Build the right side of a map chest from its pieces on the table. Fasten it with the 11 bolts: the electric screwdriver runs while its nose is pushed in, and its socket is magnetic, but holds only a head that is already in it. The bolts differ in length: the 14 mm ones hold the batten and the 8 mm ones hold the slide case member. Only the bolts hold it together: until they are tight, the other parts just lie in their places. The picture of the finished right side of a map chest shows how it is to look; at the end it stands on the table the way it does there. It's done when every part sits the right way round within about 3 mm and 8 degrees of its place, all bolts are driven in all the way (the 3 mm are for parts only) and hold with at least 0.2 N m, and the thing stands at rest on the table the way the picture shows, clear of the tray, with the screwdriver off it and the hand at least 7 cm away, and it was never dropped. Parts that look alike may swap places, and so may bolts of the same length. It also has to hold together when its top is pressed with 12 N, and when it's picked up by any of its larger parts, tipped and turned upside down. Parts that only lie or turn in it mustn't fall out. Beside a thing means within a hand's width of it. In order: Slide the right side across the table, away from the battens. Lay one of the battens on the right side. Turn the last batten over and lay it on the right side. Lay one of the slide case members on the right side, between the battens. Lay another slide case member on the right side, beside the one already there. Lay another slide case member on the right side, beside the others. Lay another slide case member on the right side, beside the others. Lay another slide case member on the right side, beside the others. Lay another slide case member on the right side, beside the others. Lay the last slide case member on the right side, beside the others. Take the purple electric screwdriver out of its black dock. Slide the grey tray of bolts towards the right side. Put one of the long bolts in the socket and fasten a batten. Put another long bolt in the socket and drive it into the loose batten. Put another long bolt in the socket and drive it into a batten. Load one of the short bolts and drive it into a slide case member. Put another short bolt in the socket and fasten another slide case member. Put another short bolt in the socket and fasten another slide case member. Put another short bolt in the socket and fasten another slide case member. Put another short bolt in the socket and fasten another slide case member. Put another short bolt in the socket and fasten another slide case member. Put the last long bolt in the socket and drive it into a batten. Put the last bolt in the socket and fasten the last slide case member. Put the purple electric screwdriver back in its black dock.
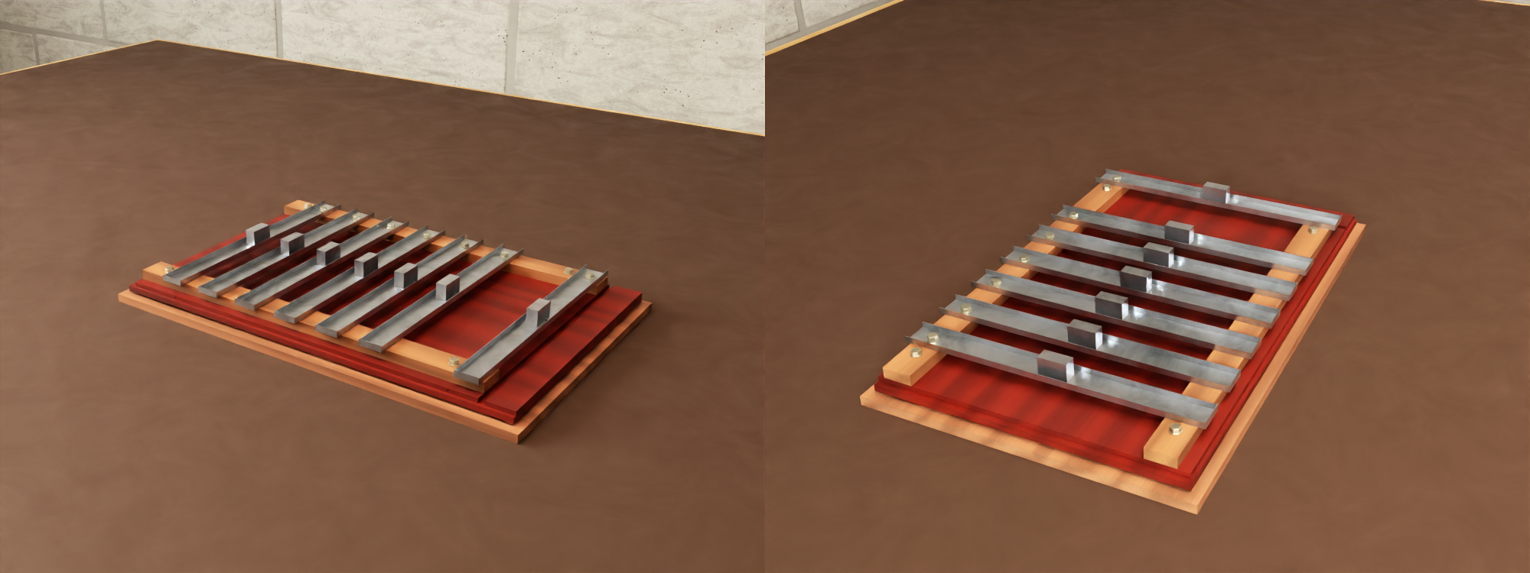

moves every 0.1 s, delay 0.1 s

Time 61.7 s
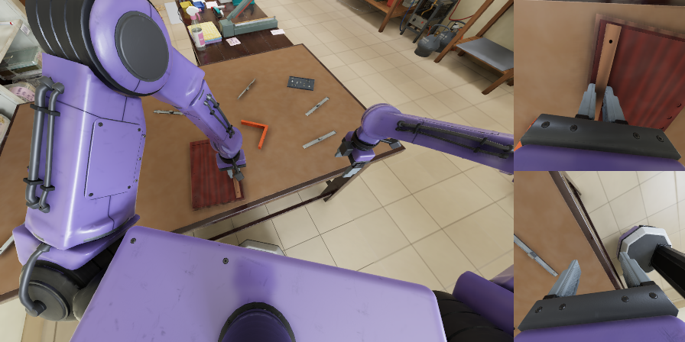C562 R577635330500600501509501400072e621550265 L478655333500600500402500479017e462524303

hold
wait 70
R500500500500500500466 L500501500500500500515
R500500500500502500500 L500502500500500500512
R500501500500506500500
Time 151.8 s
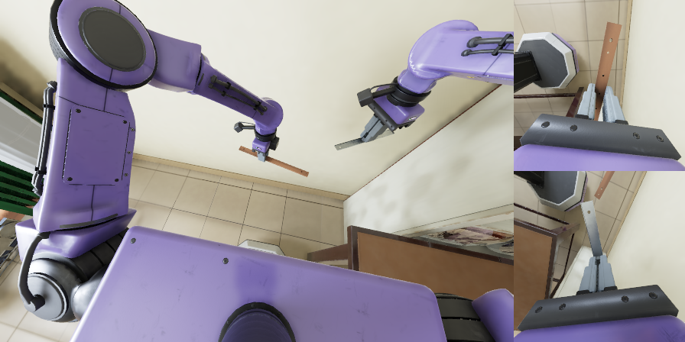C562 R577596330500600500469500595007e602515254 L507640343499600501543500590018e453530311

hold
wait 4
B498500500
B493500499
R500499499 B486500499
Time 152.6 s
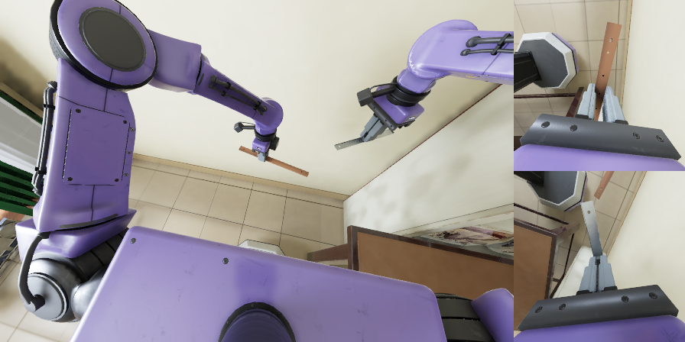C562 R577596330500600500469500595007e601515254 L506640343499600501543500590018e453530310

R501499497 L501499498 B479500498
B473500497
R501499496 L502499498 B466500496
R501499498500501500500 L502499499500501500500 B460500496
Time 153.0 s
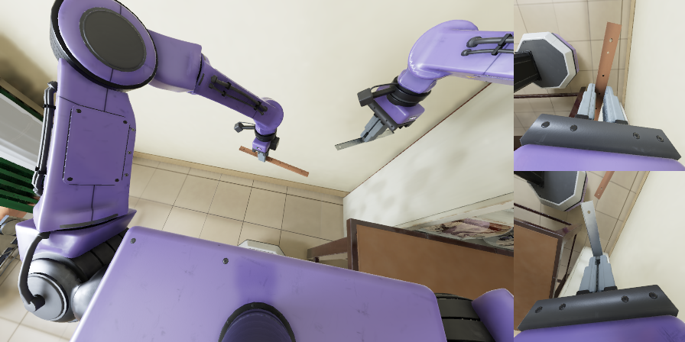C562 R577596330500600500469500595007e601515254 L507640343499600501543500590018e453530310

R501499498 B455500496
R501498498 L501499498 B450500495
R501499498 B445500494
R502499498 L502500499 B440500494
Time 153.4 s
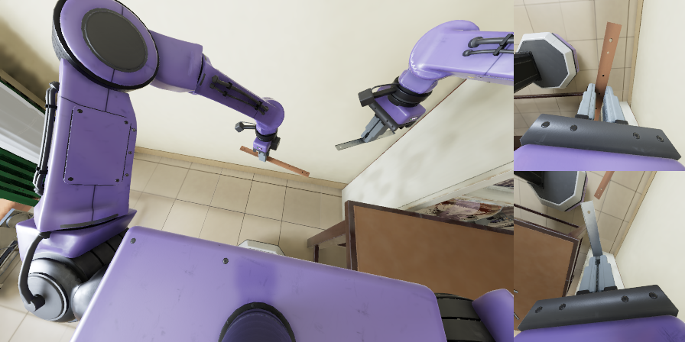C562 R578596329500600499469501595007e601515253 L507640343499600500543500590018e453530310

L502499499 B436500493
R501499498 B432501493
R501499498 L501499499 B429501493
B426501494
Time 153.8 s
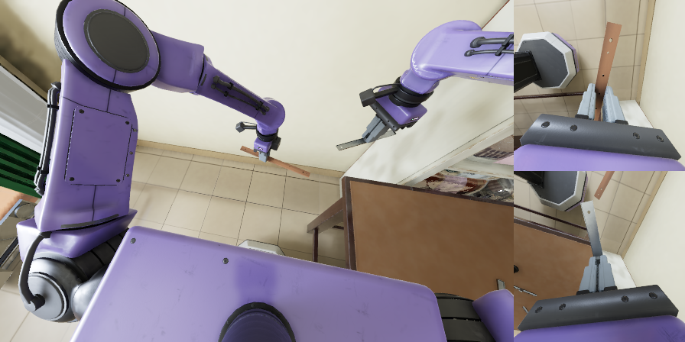C562 R578596329500600500470501595007e602515253 L508640343499600500543500590018e454530310

R499500499 B424500494
R499500499 B423500493
B422501493
R501500499 B422501491
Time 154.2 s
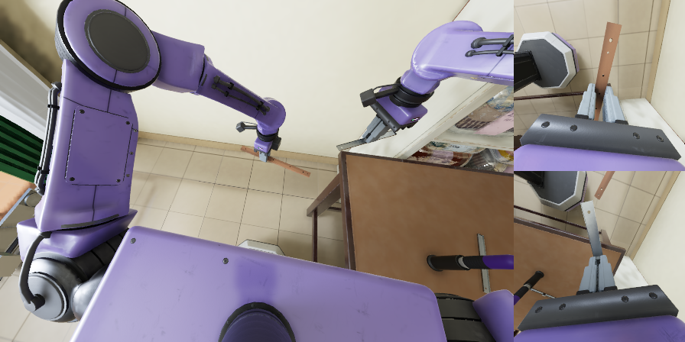C562 R578596329500600500470500595007e602515253 L508640343499600501543500590018e454530311

L501500499 B422501493
R500499500 L500500500 B422500494
L499500500 B423500494
B426500493
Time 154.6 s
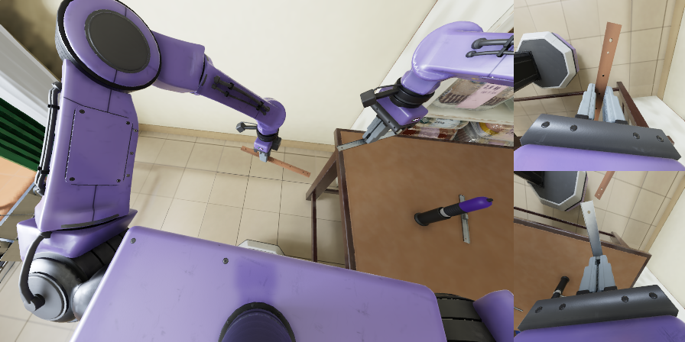C562 R579596329500600500470500595007e602515253 L508640343499600501543500590018e454530311

R500500500 L500500500 B428501492
B431501492
B434501494
R499500501 L499500500 B439500496
